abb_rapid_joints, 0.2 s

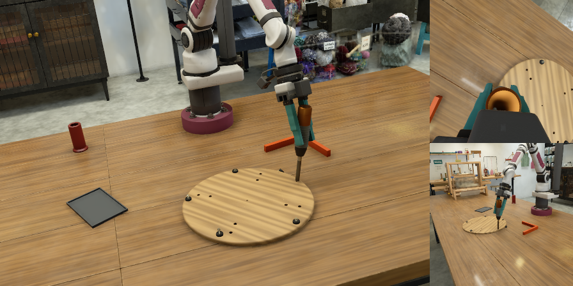R joints -17 31 104 -15 27 -11, 474 132 129, 38 6 -92, 45 -88 13, 32. Camera 1395 -280 634, -88 19 -45, 25 96 -10
MoveAbsJ [-17.2,31.4,103.6,-15.2,26.6,-11.4], vmax, fine, tool0;
g_MoveTo 32.1;

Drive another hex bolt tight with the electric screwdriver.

MoveAbsJ [-17.0,31.7,103.8,-14.9,26.1,-11.6], vmax, fine, tool0;
g_MoveTo 0.0;
